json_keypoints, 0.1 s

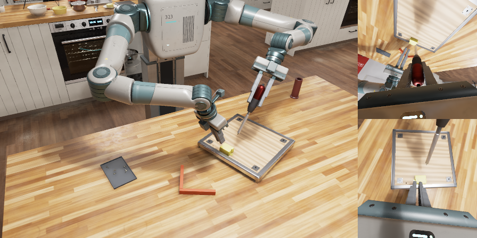R 615 -47 105, -7 42 -90, 98 20 2, 7. L 618 95 246, 33 -61 -71, 65 70 -29, 32. Camera 1321 -554 820, -74 34 -58, 42 91 0
{"right": {"points": [622.8, -97.5, 213.6, 601.2, -49.3, 105.0, 628.1, -44.0, 105.5]}, "left": {"points": [577.4, 168.5, 331.9, 634.6, 112.9, 238.5, 600.5, 76.6, 253.8]}}

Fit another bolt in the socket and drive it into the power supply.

{"right": {"points": [609.0, -159.4, 208.8, 589.2, -122.6, 95.4, 616.8, -114.8, 96.7]}, "left": {"points": [597.9, 89.3, 339.5, 649.9, 62.0, 232.7, 630.2, 25.6, 240.8]}}
